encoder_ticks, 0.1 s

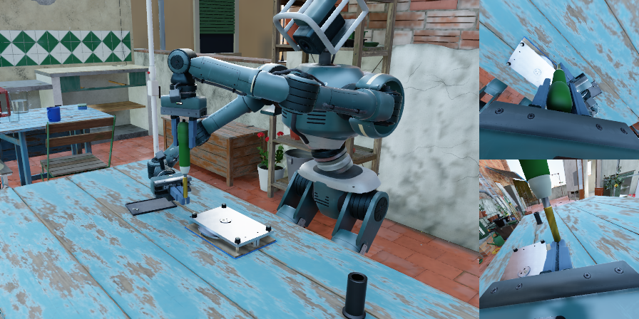R joints 44 41 -59 82 -36 46 -93, 518 -68 112, 17 98 -13, 99 -17 0, 3. L joints 100 -5 -81 54 -88 102 -90, 518 -60 279, 2 1 -100, 49 -87 1, 34. Torso joints 347. Base. Camera 1112 856 567, -62 -72 -30, -76 65 1
2543,2516,1375,2977,1642,2575,986,3,3189,1994,1129,2668,1052,3213,1021,34,347,0,0,2048

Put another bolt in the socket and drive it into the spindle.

2543,2516,1376,2978,1644,2576,985,0,3186,1996,1128,2671,1052,3212,1022,0,347,0,0,2048
